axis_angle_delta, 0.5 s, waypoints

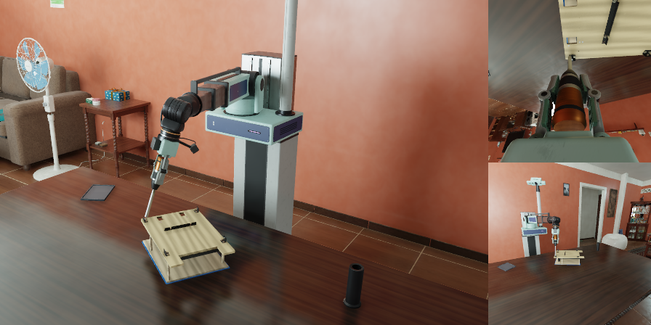R 733 139 226, 27 -16 -95, 51 86 0, 34. Base. Camera 1729 1131 792, -78 -52 -35, -56 83 3

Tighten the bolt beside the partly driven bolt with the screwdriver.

position: 0.0 -0.1 -0.1; rotation: 0.72 -0.70 0.05 0.5; gripper: 0.0
